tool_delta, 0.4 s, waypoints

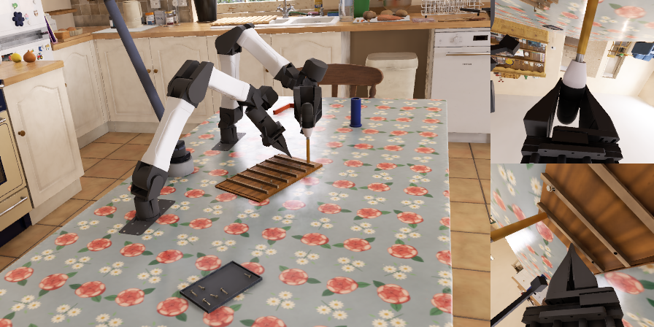R 100 597 1504, 57 82 4, -82 57 -7, 0. L 155 478 1446, -15 17 -97, 99 1 -15, 36. Camera 1389, -3 38 92, 100 7 0

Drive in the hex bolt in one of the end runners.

R500500500500500500500 L500500500500500500497
